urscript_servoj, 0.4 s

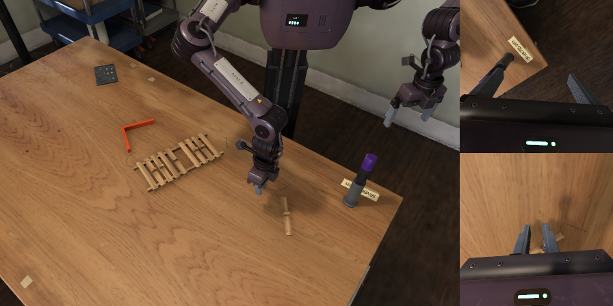R joints 86 24 -116 81 -62 0 89, 507 -128 83, 1 -1 -100, -86 52 -1, 20. L joints -30 130 26 125 -61 21 163, 401 283 293, 0 -1 -100, -24 97 -1, 110. Torso joints 789. Base. Camera 1144 -218 964, -66 -1 -75, -2 100 1
servoj([1.5021, 0.4184, -2.0228, 1.4204, -1.0896, -0.0048, 1.5620]) # right
rq_move(210) # right
servoj([-0.5215, 2.2681, 0.4500, 2.1764, -1.0626, 0.3723, 2.8515]) # left
rq_move(0) # left
set_torso([0.789])
set_base([0.000, 0.000, 0.0000])

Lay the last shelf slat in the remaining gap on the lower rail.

servoj([1.5066, 0.1634, -2.0920, 1.1533, -1.0528, 0.1453, 1.1737]) # right
servoj([-0.5148, 2.2669, 0.4510, 2.1777, -1.0664, 0.3780, 2.8507]) # left
set_torso([0.787])
set_base([0.000, 0.000, 0.0002])
